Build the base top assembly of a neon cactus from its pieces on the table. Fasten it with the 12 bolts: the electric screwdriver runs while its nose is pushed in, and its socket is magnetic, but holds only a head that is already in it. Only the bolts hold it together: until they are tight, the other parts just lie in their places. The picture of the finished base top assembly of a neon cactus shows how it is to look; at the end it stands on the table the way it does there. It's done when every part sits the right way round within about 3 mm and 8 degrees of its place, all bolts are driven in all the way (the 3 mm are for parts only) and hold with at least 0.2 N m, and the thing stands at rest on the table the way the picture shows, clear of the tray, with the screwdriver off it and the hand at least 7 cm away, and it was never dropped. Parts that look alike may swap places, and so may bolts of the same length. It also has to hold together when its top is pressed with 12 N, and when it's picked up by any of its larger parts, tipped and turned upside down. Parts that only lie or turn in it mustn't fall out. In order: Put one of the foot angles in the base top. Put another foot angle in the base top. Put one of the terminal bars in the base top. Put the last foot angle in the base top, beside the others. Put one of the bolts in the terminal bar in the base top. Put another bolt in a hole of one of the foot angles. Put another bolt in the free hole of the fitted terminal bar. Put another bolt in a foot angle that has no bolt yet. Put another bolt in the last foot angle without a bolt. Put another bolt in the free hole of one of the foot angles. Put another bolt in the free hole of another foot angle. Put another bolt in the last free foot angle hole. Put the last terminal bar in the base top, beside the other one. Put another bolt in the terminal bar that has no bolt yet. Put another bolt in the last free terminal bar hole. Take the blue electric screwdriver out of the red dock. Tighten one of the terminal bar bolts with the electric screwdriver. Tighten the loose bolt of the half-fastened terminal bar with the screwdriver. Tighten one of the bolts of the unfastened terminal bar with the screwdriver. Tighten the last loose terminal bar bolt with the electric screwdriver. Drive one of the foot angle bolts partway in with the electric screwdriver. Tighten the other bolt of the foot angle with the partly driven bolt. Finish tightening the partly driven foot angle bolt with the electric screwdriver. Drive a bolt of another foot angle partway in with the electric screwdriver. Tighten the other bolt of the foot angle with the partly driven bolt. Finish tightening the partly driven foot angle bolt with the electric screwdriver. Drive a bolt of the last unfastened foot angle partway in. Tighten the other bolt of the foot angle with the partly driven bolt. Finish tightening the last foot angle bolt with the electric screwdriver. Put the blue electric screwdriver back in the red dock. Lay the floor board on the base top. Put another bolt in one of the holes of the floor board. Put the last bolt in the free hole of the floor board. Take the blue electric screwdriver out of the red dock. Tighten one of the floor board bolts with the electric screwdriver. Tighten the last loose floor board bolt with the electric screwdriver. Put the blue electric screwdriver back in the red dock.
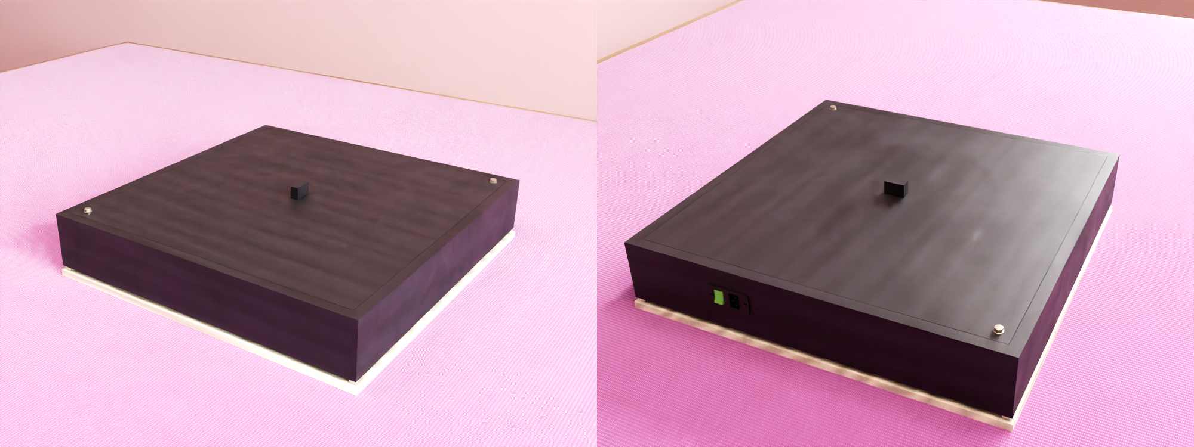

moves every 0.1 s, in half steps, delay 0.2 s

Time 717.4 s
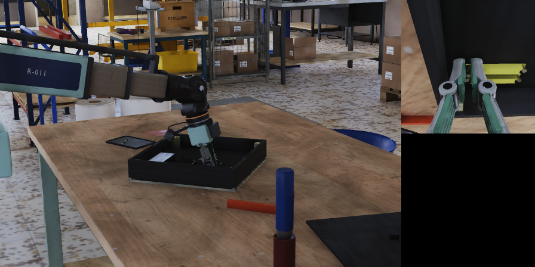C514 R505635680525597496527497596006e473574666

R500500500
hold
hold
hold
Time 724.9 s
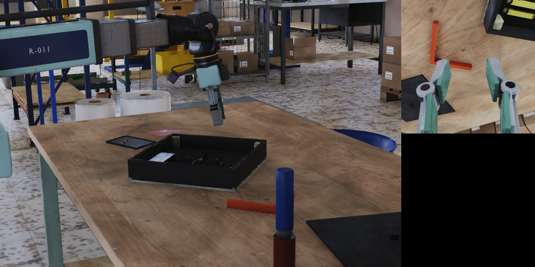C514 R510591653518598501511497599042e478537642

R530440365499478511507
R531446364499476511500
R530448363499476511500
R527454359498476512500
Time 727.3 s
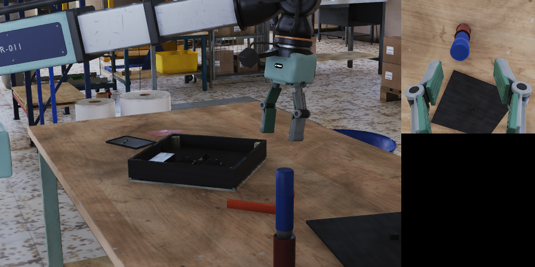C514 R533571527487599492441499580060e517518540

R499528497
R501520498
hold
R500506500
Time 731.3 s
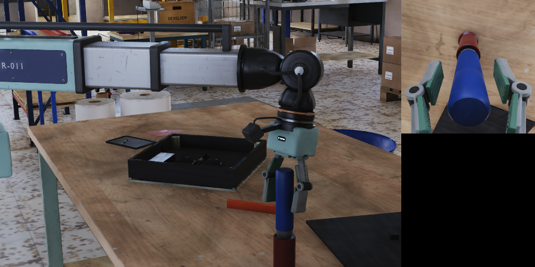C514 R534600525486599491440499580060e518544537

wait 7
R500500500500500500460
R500500500500500500460
R500500500500500500460
hold
hold
R500500500500500500460
R500500500500500500490
R500502500500500500490
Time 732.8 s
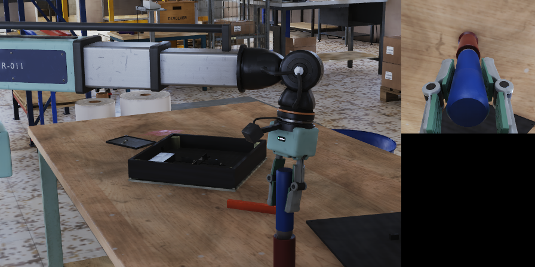C514 R534600525486599491440499580032e518544537

R500502500500500500490
R500502500500500500490
hold
hold
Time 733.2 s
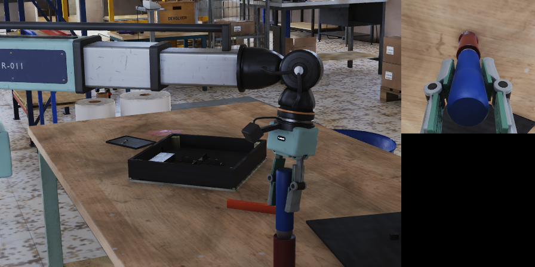C514 R534600525486599491440499580032e518544537

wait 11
R500500500
R500498500
R500492500
R500482500
R500470500
R500456500
R500444500
R500430500
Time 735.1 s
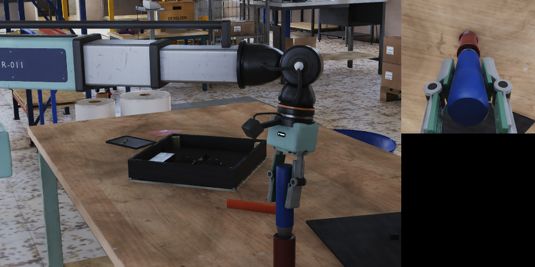C514 R534598525486599491440499580032e518542537

R500418500
R500412500
R500410500
R500414500
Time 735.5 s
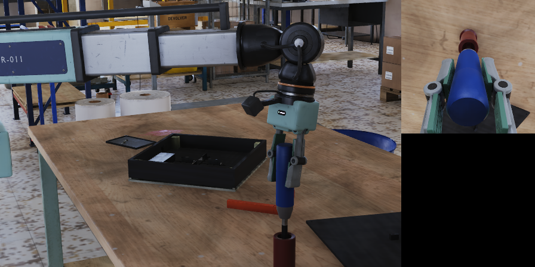C514 R534587525486599491440499580032e518534537

R500422500
R498436499
R500452500
R500470500
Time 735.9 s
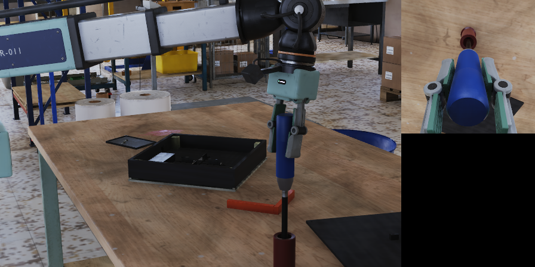C514 R534575525487599491440499580032e518523537

R500484500
hold
hold
hold
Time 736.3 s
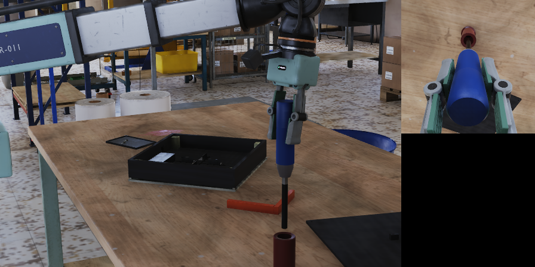C514 R534570525486599491439499580032e518518537

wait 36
R500492500
R500484500
R499472502
R500462504
R499452522
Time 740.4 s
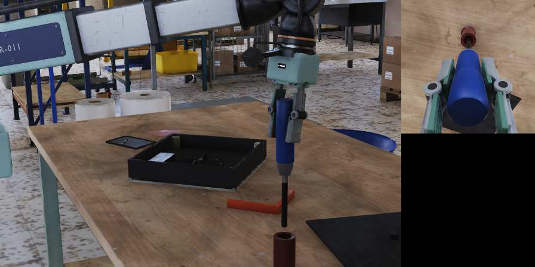C514 R534569525486599491439499580032e518517537

R496444544
R492444576
R486450602
R483462624
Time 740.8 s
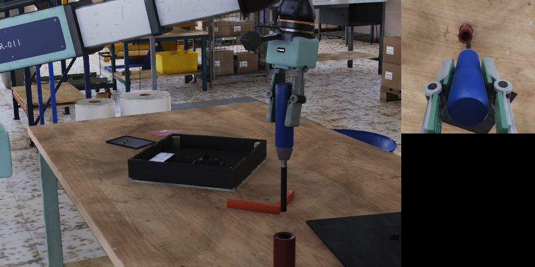C514 R534562528486599490439499580032e518512539

R482472633
R482480637
R481484639
R477490641
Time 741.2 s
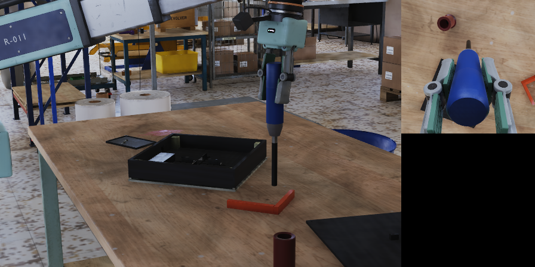C514 R532557544486599490439500580032e515506554

R476494640
R476496640
R476496640
R478498639
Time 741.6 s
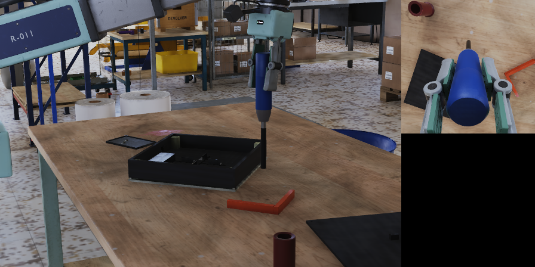C514 R528555568486599490439500580032e512505572

R478502639
R484506638
R487508640
R489510641
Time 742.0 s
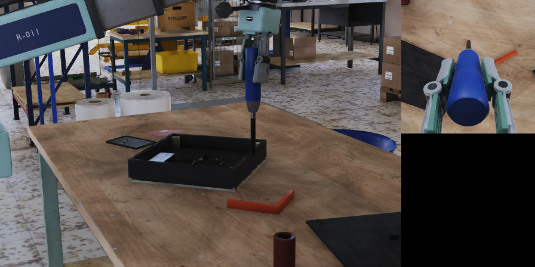C514 R525555589486599490439500580032e509505590

R486510642
R484512642501500498500
R480514640
R481520639
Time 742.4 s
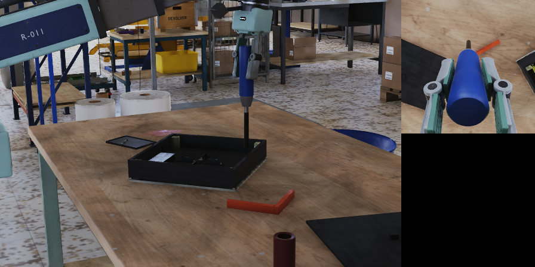C514 R523556608486599490439499580032e508506609

R481524639
R482528637
R480530636
R482534637
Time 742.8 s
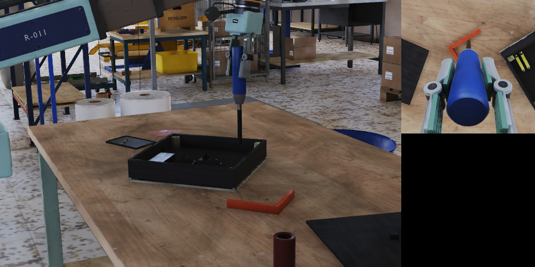C514 R520560632487599490439500580032e505509627

R482538637
R485546636
R485552632
R485564625
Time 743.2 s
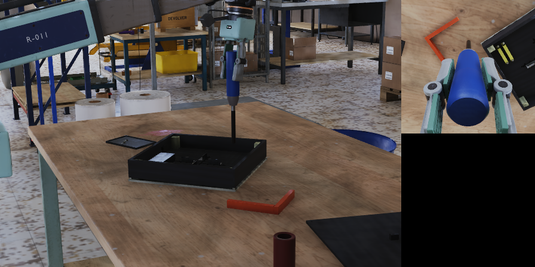C514 R517565653487599490439500580032e504513645

R484572613
R487582592
R491582569
R495574541
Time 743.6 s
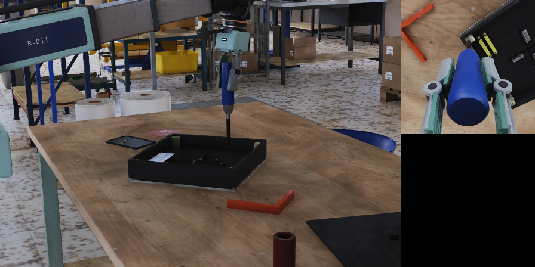C514 R515575672487599490439500580032e503521662

R497560521
R498542508
R499530502
R500518500
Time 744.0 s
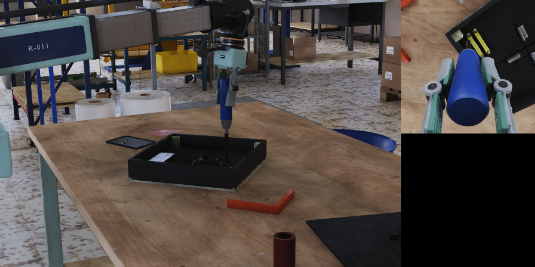C514 R514587679487599490439500580032e502531670

R500512500
hold
hold
hold
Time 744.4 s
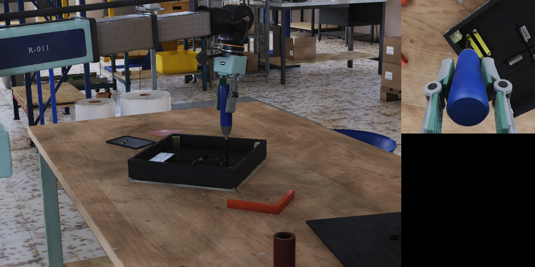C514 R514590679487599490439500580032e502535670

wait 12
R498500499
R496502495
R494506494
R493508492
R492510493
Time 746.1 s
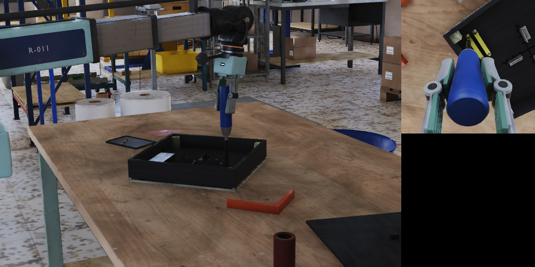C514 R514591679487599490439500580032e502536670

R491510492
R491508492
R492508493
R496506495
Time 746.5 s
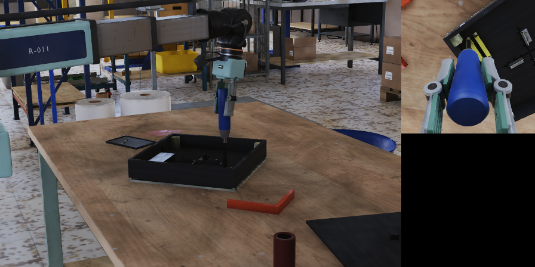C514 R513592678487599490440500580032e501537669

R499504497
R500502500
hold
R500500500
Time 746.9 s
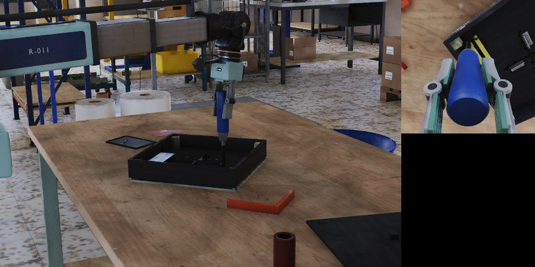C514 R512594677487599490440500580032e500538668

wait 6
R500500500
R500504500
R500506500
R500510500
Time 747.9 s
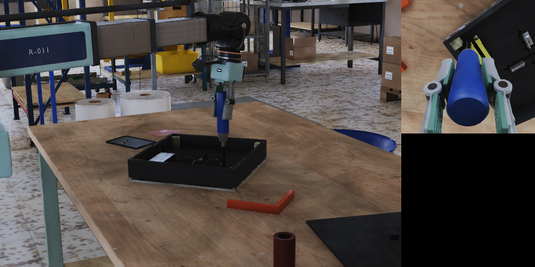C514 R512594677487599490440500580032e500539668

R500512500
R500510500
R500506500
hold
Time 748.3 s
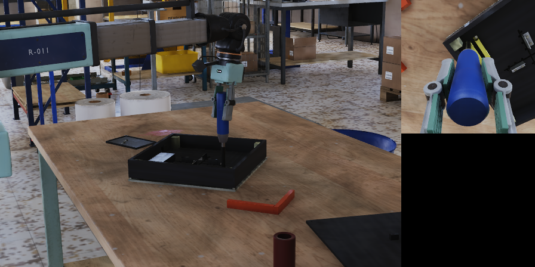C514 R512595677486599490440500580032e500539668

R502506501
R502508501
hold
R500508500
hold
R500508500
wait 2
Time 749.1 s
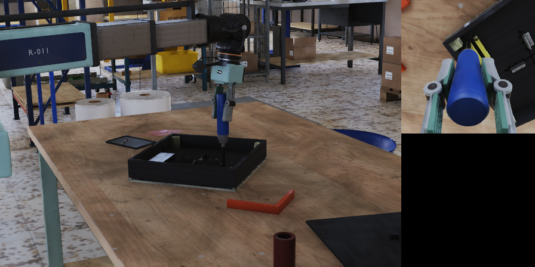C514 R512595677486599490440499580032e500540668

hold
R500508500
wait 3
R502510501
hold
R502508501
hold
R500508500
hold
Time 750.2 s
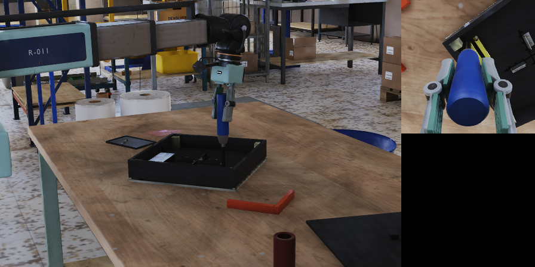C514 R512596677486599490440499580032e500540668

R500510500
hold
hold
R500508500
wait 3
R502510501
hold
hold
R500508500
hold
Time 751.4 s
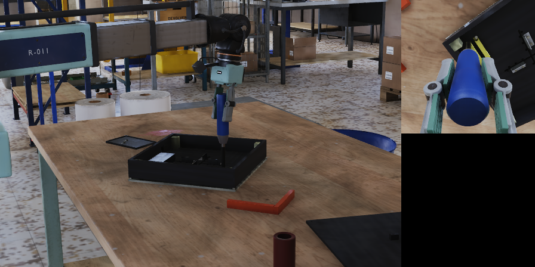C514 R512596677486599490440499580032e500540668

R500510500
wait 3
R502508501
hold
hold
R500510500
hold
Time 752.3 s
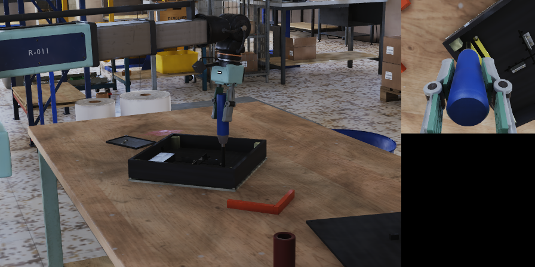C514 R512596677486599490440499580032e500540668

hold
hold
R500508500
hold
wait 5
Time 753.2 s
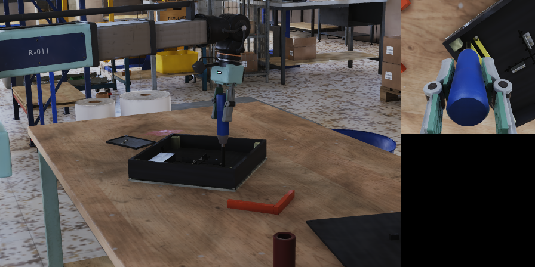C514 R512596677486599490440499580032e500540668

hold
R502504501
R502500501
R502496501
R500492500
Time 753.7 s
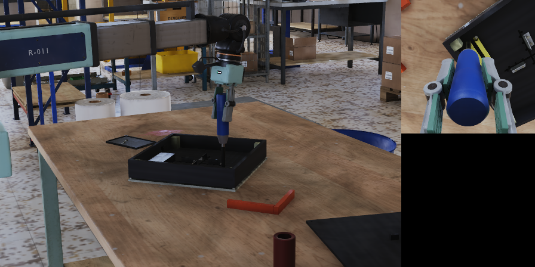C514 R512595677486599490440499580032e500540668

R500480500
R500466500
R500464500
hold
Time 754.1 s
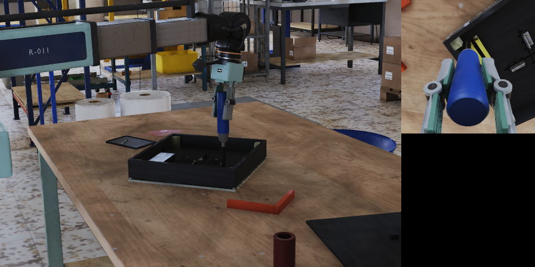C514 R512594677486599490440500580032e500539668

R500488500
hold
hold
hold
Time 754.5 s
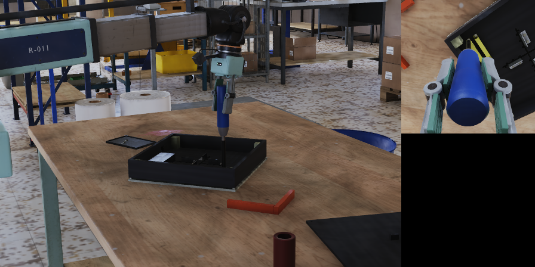C514 R512590677487599490439500580032e500535668

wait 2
R500496500
R502492501
R505490503
R511490509
R515494511
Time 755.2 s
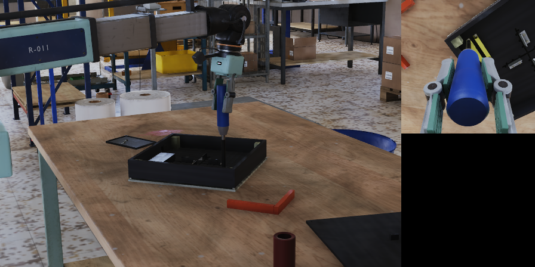C514 R512590677487599490439500580032e500535668

R515500511
R509504508
R505506503
R502504501
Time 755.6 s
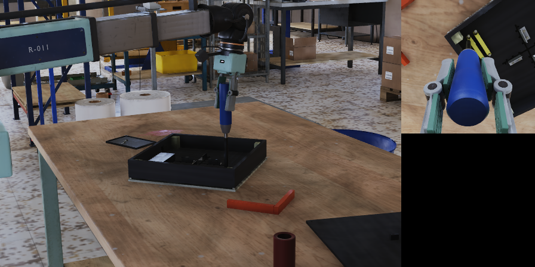C514 R514589678486599490439500580032e502534670

hold
R500500500
hold
hold
hold
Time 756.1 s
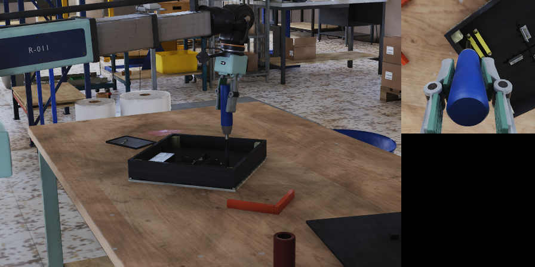C514 R515590678487599490439500580032e502535670

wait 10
R498500499
R497504498
R493508496
R491510495
R491510492
R491510492
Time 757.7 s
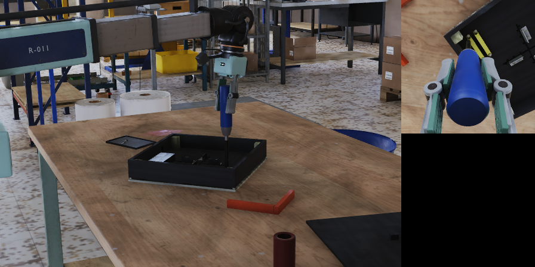C514 R514591678487599490439500580032e502536670

R492510493
R491510495
R495508497
R497508498
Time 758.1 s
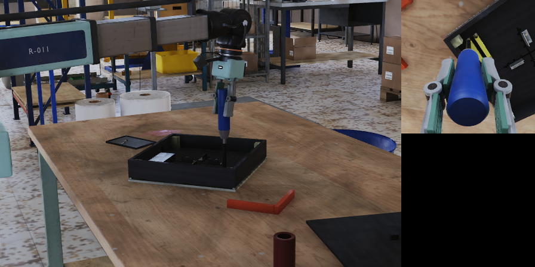C514 R513593677487599490439500580032e500537669

hold
hold
R500500500
hold
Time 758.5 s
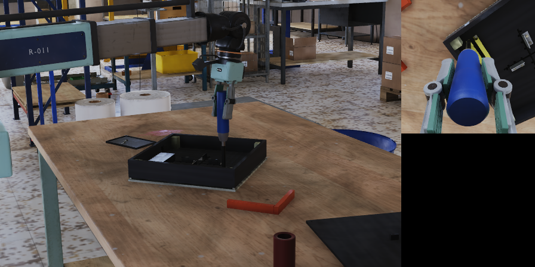C514 R512594677487599490439500580032e500539668

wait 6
R500500500
R500504500
R500508500
R500512500
hold
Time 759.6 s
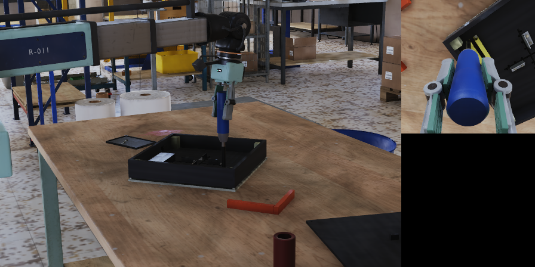C514 R512595677486599490440500580032e500539668

hold
hold
hold
hold
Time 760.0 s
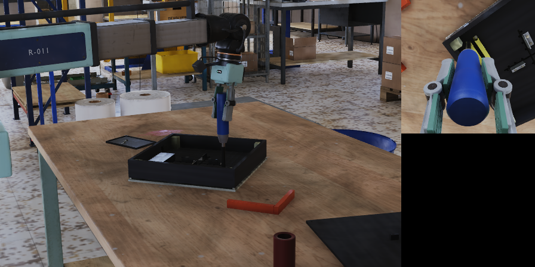C514 R512595677486599490439499580032e500540668

R500508500
hold
hold
hold
R500508500
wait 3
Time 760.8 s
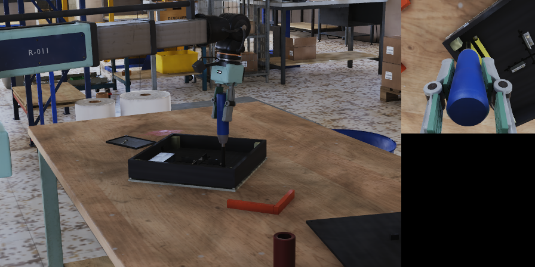C514 R512595677486599490439499580032e500540668

R502510501
hold
hold
R500508500
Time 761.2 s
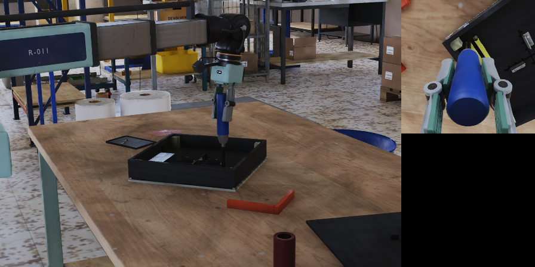C514 R512596677486599490439499580032e500540668

hold
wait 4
R500502500
R500498500
R500494500
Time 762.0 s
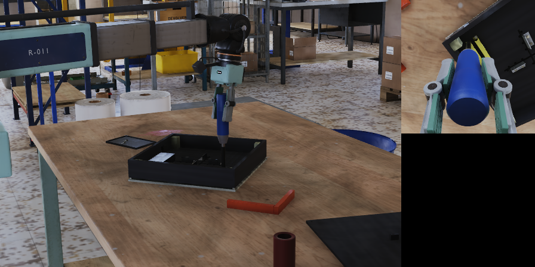C514 R512596677486599490440499580032e500540668

R500488500
R500476500
R500464500
R500466500
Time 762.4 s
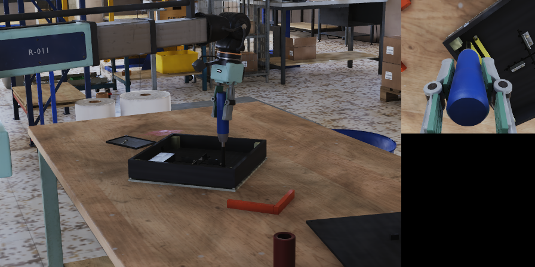C514 R512595677486599490439499580032e500539668

R500478500
hold
hold
hold
